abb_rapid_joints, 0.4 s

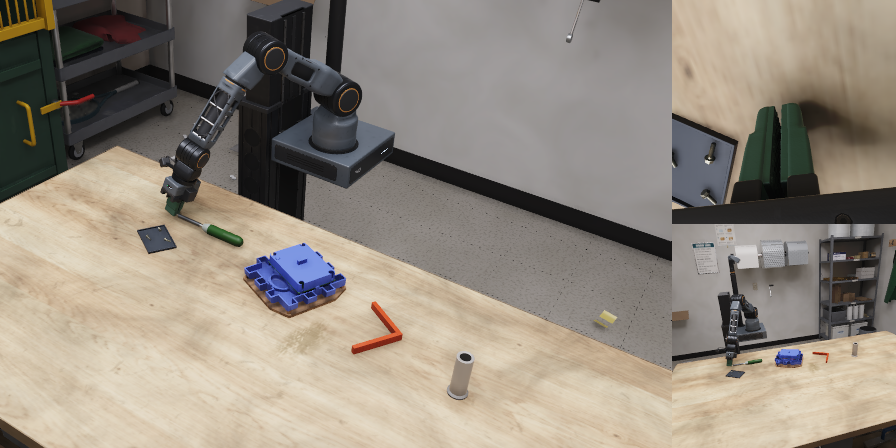R joints 112 50 94 -26 21 97, -168 -497 787, -25 -21 -94, 7 97 -23, 3. Torso joints 480. Base. Camera 1100 -1837 1964, -40 73 -55, 85 52 8
MoveAbsJ [111.5,50.3,93.8,-26.3,21.0,97.2], vmax, fine, tool0;
g_MoveTo 2.7;
Set_torso [480.0];
Set_base [0.0,0.0,0.0];

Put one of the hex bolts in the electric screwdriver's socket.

MoveAbsJ [110.7,50.2,94.4,-31.5,20.7,102.8], vmax, fine, tool0;
g_MoveTo 0.0;
Set_base [-0.2,0.0,0.0];
